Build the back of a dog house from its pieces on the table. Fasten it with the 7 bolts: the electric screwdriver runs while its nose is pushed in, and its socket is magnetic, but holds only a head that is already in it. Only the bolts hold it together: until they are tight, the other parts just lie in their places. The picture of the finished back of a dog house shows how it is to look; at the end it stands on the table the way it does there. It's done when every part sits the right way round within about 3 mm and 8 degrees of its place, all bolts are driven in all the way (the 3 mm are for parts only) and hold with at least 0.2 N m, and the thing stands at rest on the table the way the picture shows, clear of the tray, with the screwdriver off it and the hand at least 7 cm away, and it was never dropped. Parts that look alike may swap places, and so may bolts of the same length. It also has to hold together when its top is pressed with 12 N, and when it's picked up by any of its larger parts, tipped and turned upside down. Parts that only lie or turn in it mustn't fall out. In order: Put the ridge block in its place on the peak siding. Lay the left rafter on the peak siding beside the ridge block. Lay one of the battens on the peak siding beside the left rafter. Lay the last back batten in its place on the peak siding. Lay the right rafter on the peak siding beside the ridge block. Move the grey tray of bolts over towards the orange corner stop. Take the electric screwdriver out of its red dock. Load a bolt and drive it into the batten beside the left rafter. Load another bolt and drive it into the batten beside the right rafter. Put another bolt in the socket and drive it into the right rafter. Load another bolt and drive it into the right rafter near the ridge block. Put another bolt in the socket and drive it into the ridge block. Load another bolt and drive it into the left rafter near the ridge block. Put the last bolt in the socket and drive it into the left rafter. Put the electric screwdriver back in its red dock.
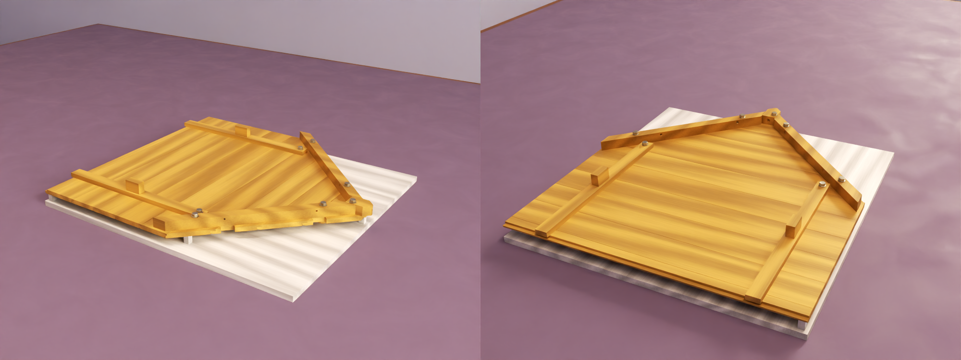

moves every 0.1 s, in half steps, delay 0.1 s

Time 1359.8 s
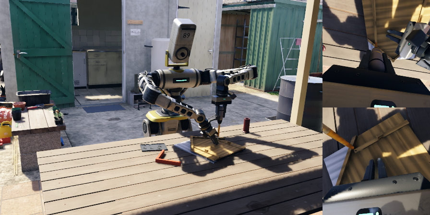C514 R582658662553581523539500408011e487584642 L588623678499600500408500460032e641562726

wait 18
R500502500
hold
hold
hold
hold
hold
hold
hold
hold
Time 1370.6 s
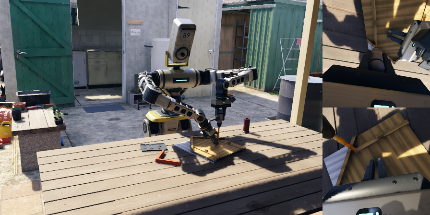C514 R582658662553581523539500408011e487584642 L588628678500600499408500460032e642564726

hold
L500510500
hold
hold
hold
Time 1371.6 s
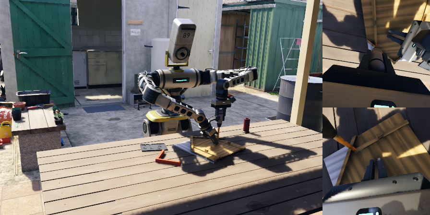C514 R582658662553581523539500408011e487584642 L588628678499600500408499460032e642564726

L501508502502500499500
hold
L501510502
hold
L501508502
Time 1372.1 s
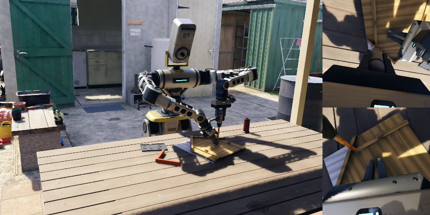C514 R582658662553581523539500408011e487584642 L588629678499600500408499460032e642564726

hold
hold
hold
hold
hold
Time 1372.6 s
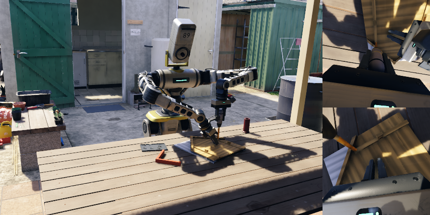C514 R582658662553582523539500408011e487584642 L588629678500600500408499460032e642564726

hold
hold
L501510502
hold
hold
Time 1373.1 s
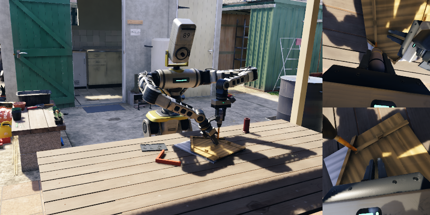C514 R582658662553582523539500408011e487584642 L588629678500600500408499460032e642564726

L500510503
hold
L501508502
hold
hold
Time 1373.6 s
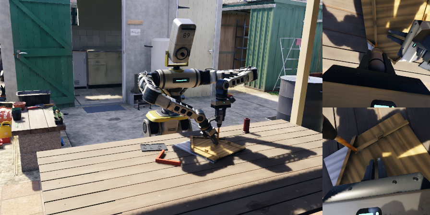C514 R582658662553582523539500408011e487584642 L588629678500600500408500460032e642564725

L501510502
L500510503
L500510503
hold
hold
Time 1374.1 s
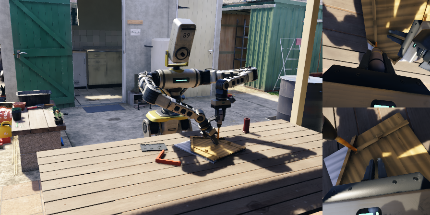C514 R582658662553582523539500408011e487584642 L588629678500600500408500460032e642565725

L500508500
hold
L502508499
hold
hold
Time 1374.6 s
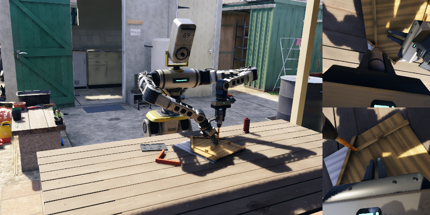C514 R582658662553582523539500408011e487584642 L588629678500600500408500460032e642565725

L501510502
L502510503
hold
hold
hold
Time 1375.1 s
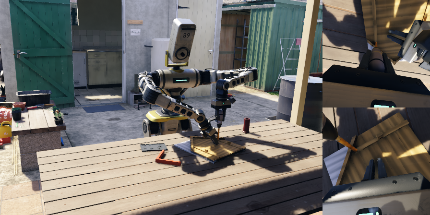C514 R582658662553582523539500408011e487584642 L588629678499600500408499460032e642565726

hold
hold
hold
hold
L500510500
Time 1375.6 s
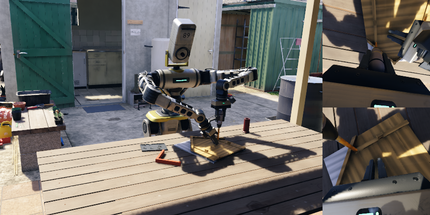C514 R582658662553582523539500408011e487584642 L588629678499600500408499460032e642565726

hold
hold
hold
L501508502
hold
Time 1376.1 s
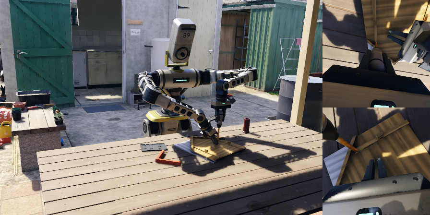C514 R582658662553582523539500408011e487584642 L588630678500600500408500460032e642565725

hold
hold
hold
hold
hold
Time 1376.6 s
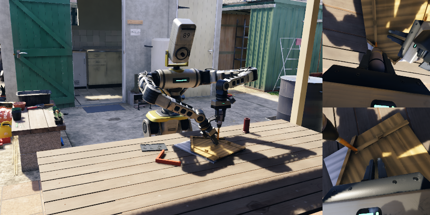C514 R582658662553582523539500408011e487584642 L588630678500600500408500460032e642565725

hold
hold
hold
hold
hold
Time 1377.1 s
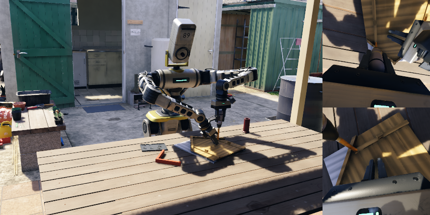C514 R582658662553582523539500408011e487584642 L588630678500600500408500460032e642565725

hold
hold
hold
hold
hold
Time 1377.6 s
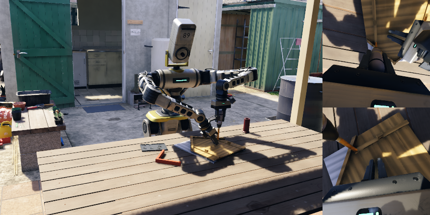C514 R582658662553582523539500408011e487584642 L588630678500600500408500460032e642565725

hold
L501504502
L498498501
L498496501
L498496501
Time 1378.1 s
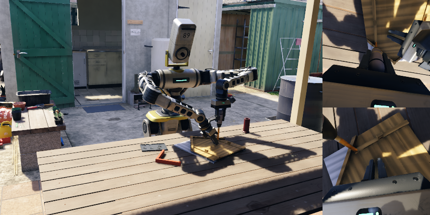C514 R582658662553582523539500408011e487584642 L588629678500600500408500460032e642565725

hold
hold
hold
L501500502
L501506502
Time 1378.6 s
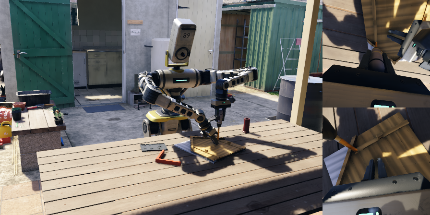C514 R582658662553582523539500408011e487584642 L588629678500600500408500460032e642564725

L501510502
L501512502
hold
L501510502
hold
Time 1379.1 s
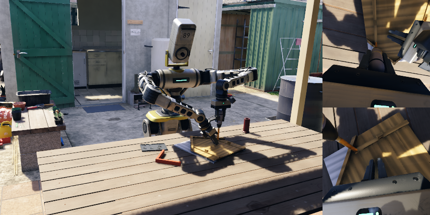C514 R582658662553582523539500408011e487584642 L588630678500600500409500460032e642565725

hold
L503508500
hold
L501508502
hold
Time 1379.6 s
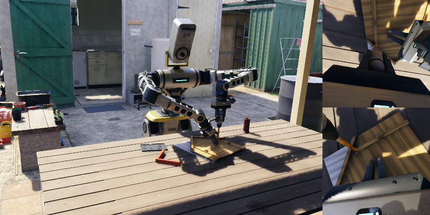C514 R582658662553582523539500408011e487584642 L588630678499600500408499460032e642565725

hold
hold
L501510502
hold
hold
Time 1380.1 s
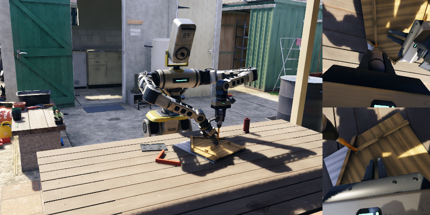C514 R582658662553582523539500408011e487584642 L588630678500600500408500460032e642565725

hold
hold
hold
hold
hold
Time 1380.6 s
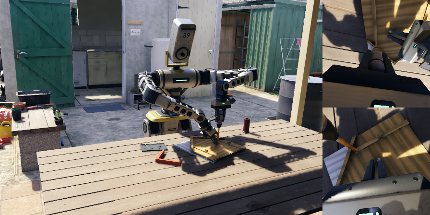C514 R582658662553582523539500408011e487584642 L588630678500600500408500460032e642565725

hold
hold
hold
hold
hold
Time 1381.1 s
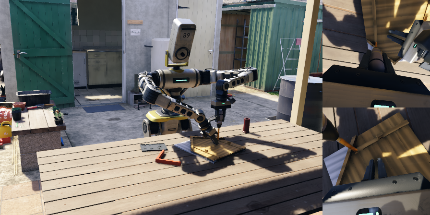C514 R582658662553582523539500408011e487584642 L588630678500600500408500460032e642565725

hold
hold
hold
hold
hold
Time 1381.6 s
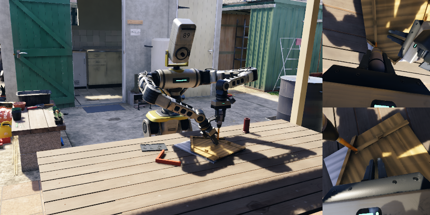C514 R582658662553582523539500408011e487584642 L588630678500600500408500460032e642565725

hold
hold
hold
hold
hold
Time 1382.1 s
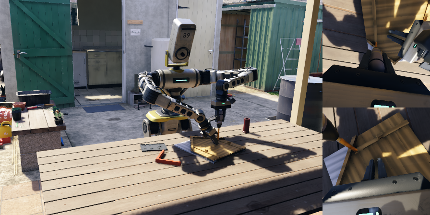C514 R582658662553582523539500408011e487584642 L588630678500600500408500460032e642565725

hold
hold
hold
hold
hold
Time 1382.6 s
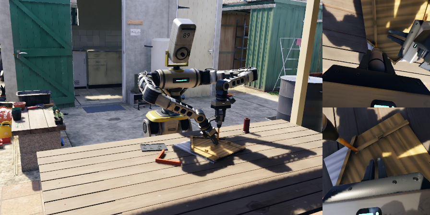C514 R582658662553582523539500408011e487584642 L588630678500600500408500460032e642565725

hold
hold
hold
hold
hold
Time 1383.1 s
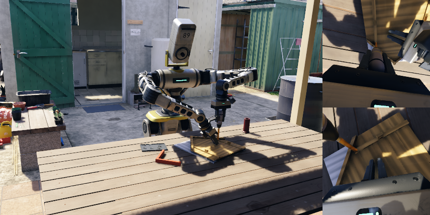C514 R582658662553582523539500408011e487584642 L588630678500600500408500460032e642565725

hold
hold
hold
hold
hold
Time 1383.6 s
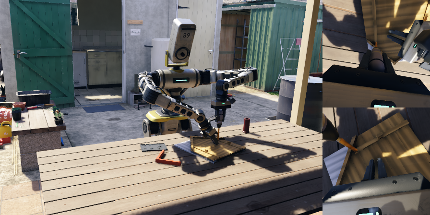C514 R582658662553582523539500408011e487584642 L588630678500600500408500460032e642565725

hold
hold
hold
hold
hold
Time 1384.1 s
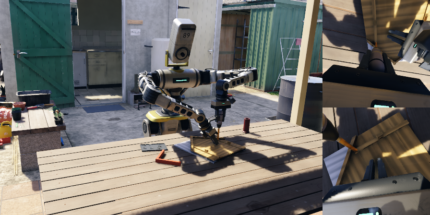C514 R582658662553582523539500408011e487584642 L588630678500600500408500460032e642565725

hold
hold
hold
hold
hold
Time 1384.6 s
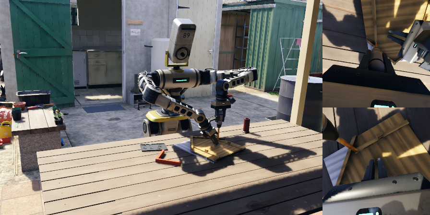C514 R582658662553582523539500408011e487584642 L588630678500600500408500460032e642565725

hold
hold
hold
hold
hold
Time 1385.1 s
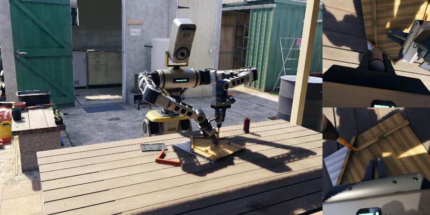C514 R582658662553582523539500408011e487584642 L588630678500600500408500460032e642565725

hold
hold
hold
hold
hold
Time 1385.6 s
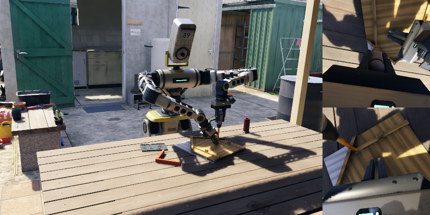C514 R582658662553582523539500408011e487584642 L588630678500600500408500460032e642565725

hold
hold
hold
hold
hold
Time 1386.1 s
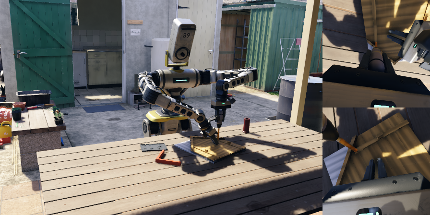C514 R582658662553582523539500408011e487584642 L588630678500600500408500460032e642565725

hold
hold
hold
hold
hold
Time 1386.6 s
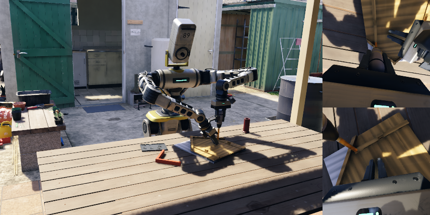C514 R582658662553582523539500408011e487584642 L588630678500600500408500460032e642565725

hold
hold
hold
hold
hold
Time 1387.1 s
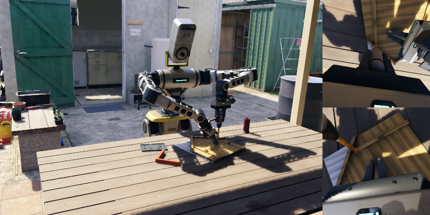C514 R582658662553582523539500408011e487584642 L588630678500600500408500460032e642565725

hold
hold
hold
hold
hold
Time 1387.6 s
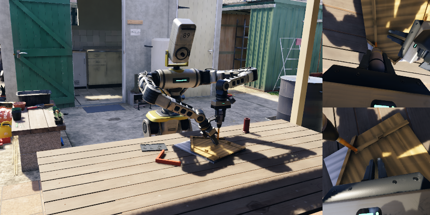C514 R582658662553582523539500408011e487584642 L588630678500600500408500460032e642565725

hold
hold
hold
hold
hold
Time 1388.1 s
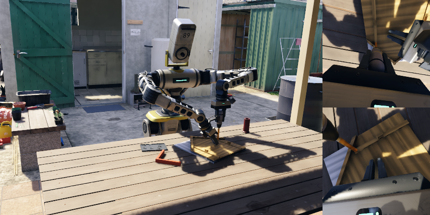C514 R582658662553582523539500408011e487584642 L588630678500600500408500460032e642565725

hold
hold
hold
hold
hold
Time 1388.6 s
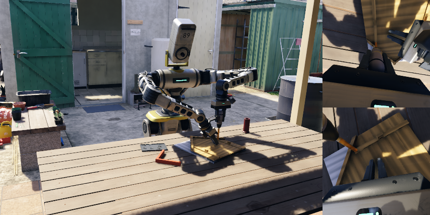C514 R582658662553582523539500408011e487584642 L588630678500600500408500460032e642565725

L501506502
L501504502
L501496502
L501488502
R500500500 L500476500
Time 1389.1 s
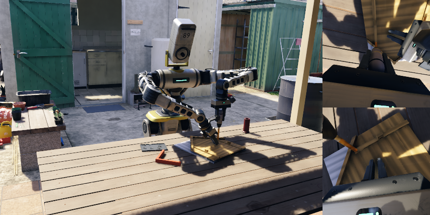C514 R582658662553582523539500408011e487584642 L588629678500600500408500460032e642565726

R500498500 L498458501
R497488500500502503500 L499452498
R494476499500504503500 L499454498
R485466496498510504500 L499462498
R468458493496518508504 L499474498
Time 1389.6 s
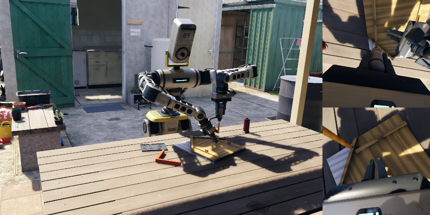C514 R580653661552583520535500407011e486579642 L588617678500600500408500460032e641560726

R449460490496528512500 L499486498
R426466486497536517497 Le500492503
R412472484498538521500
R406478485499538520500
R403484488499538520500
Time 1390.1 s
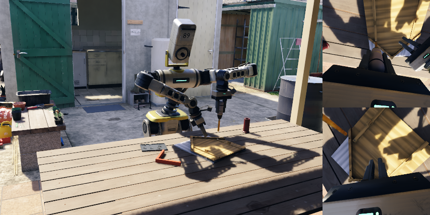C514 R563645658543590504508500400012e477565642 L588616678500600500408500460032e641558726

R399490488501536519500
R399498488503536518500
R401506489504536519500e442486514
R403510491506536518500
R401512495506536518500e428518516
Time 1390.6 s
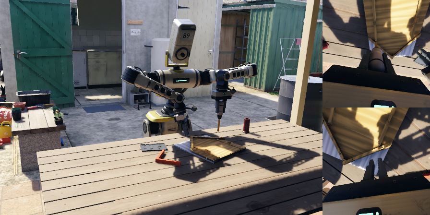C514 R535643655527596493473500404012e459559645 L588616678500600500408500460032e641559726

R399518496508536519500
R399524493510536517500e426538523
R405532491510538517500e432544526
R411542492511538519500e442546526
R427542493512534516500
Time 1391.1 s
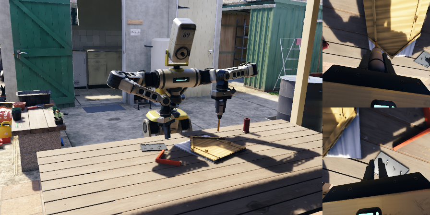C514 R508650653509599495441501420012e438566651 L588616678500600500408500460032e641558726

R444536498508528511500
R464528501506518508500e483522510
R483518500503510505500
R494510499
hold
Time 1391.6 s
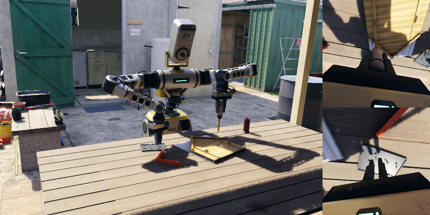C514 R497658652500600500426500432012e431574655 L588616678500600500408500460032e641559727

hold
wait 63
R500504500
R500508500
R500514503
R500518503
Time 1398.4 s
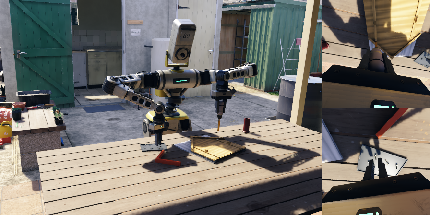C514 R497659652500600500426500432012e431574655 L588616678500600500408500460032e641559726

R498516501
R498514501
R500512500
R500510500
R500508500
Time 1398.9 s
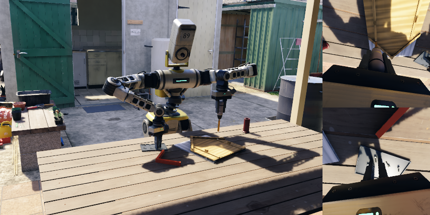C514 R497663652500600500426500432012e432576654 L588616678500600500408500460032e641559726

R502506499
hold
R502504499500500500488
hold
hold
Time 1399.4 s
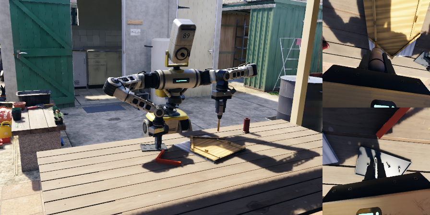C514 R497664653500600500426500432002e433576654 L588616678500600500408500460032e641559726

hold
hold
hold
L500498500
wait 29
R500502500 L496498498498500501500
R497496500 L488500494497500507500
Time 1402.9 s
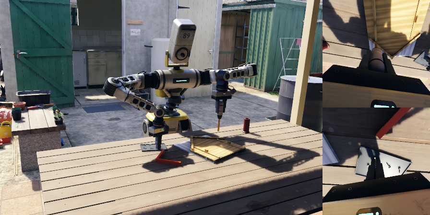C514 R497664652500600500426500432002e433576654 L588616678500600500408500460032e641559727

R499488498499498498500 L474502487495500513500
R503476498497490495500 L453506475491500521500
R507468493493480490500 L431510465487500526500
R511466487488468484500 L417514459488500531500
R516470484485456479500 L409514454487500534500e483524463
